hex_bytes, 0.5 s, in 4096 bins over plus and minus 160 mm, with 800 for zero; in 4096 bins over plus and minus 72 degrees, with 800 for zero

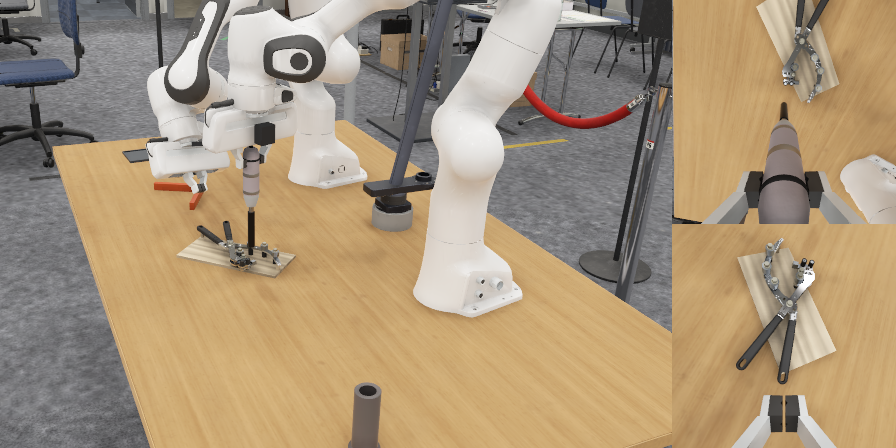R -288 644 1629, 36 80 -49, -67 -14 -73, 2. L -145 492 1401, -2 100 2, 74 0 68, 32. Camera 1522, 1 41 91, 100 -4 0

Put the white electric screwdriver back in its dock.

4CC68632290460F573ECD2475F073880B804634FFF
